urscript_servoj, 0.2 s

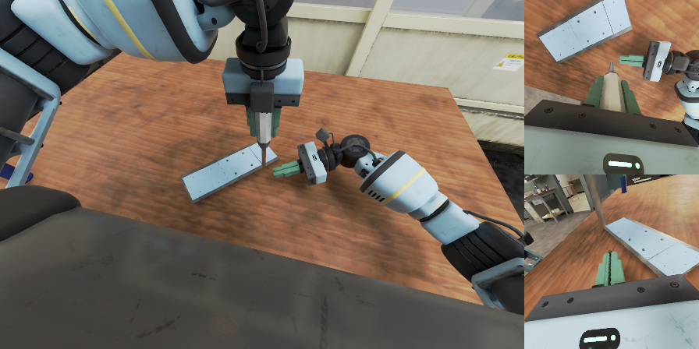R joints 82 26 -68 81 -50 63 -84, 468 32 823, -36 90 -26, 93 37 0, 2. L joints 129 25 -80 107 -79 100 93, 451 70 996, 2 -1 -100, 16 -99 1, 30. Torso joints 358. Base. Camera 198 15 1244, 51 12 -85, 22 -97 0
servoj([1.4327, 0.4466, -1.1781, 1.4220, -0.8808, 1.0946, -1.4662]) # right
rq_move(251) # right
servoj([2.2600, 0.4395, -1.4006, 1.8647, -1.3868, 1.7443, 1.6227]) # left
rq_move(186) # left
set_torso([0.358])
set_base([0.000, 0.000, 0.0000])

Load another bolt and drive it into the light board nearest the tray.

servoj([1.4136, 0.4124, -1.1777, 1.4260, -0.8863, 1.0592, -1.4660]) # right
rq_move(255) # right
servoj([2.2429, 0.4255, -1.4110, 1.8504, -1.3914, 1.7403, 1.6203]) # left
rq_move(221) # left
